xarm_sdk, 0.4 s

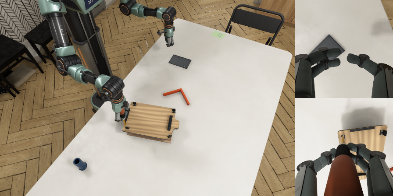R 517 -422 227, 1 -1 -100, -24 97 -1, 18, tips 0 -22 145, 12 15 146, -12 13 146. L 423 254 135, 0 1 -100, -76 66 1, 11, tips 0 14 130, 12 -14 131, -12 -14 131. Base. Camera 909 -742 1088, -32 45 -83, 85 52 -5
right.set_servo_cartesian([516.6, -422.2, 226.6, -179.4, 0.6, -166.0])
right.set_gripper_position(123)
right.move_thumb(0.0, -21.7, 144.6)
right.move_index(11.5, 14.7, 146.3)
right.move_middle(-11.5, 12.6, 145.9)
left.set_servo_cartesian([422.9, 253.5, 135.0, 179.7, 0.2, -131.0])
left.set_gripper_position(74)
left.move_thumb(0.0, 14.4, 129.8)
left.move_index(11.5, -13.7, 131.0)
left.move_middle(-11.5, -13.7, 130.8)
base.move(0.0, 0.0, 0.0)

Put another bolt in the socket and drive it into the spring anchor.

right.set_servo_cartesian([516.2, -422.4, 235.0, -179.3, 0.6, -166.0])
right.set_gripper_position(22)
right.move_thumb(0.0, 9.4, 129.5)
right.move_index(11.5, -10.5, 133.5)
right.move_middle(-11.5, -13.0, 132.8)
left.set_servo_cartesian([422.9, 253.9, 135.0, 179.7, 0.2, -131.0])
left.set_gripper_position(72)
left.move_index(11.5, -13.8, 131.0)
left.move_middle(-11.5, -13.1, 131.1)
base.move(0.0, -0.1, 0.0)
